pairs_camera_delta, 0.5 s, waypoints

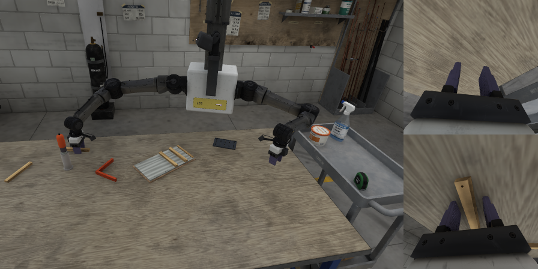R -728 86 1551, -7 84 54, 4 54 -84, 47. L 388 135 1375, -7 84 54, 73 -33 60, 39. Base. Camera 969, 6 -84 -54

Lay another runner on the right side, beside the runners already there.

R: position x=+0 y=+0 z=+0 grip=-39 | base forward=+0 left=+0 turn_left=+0.0
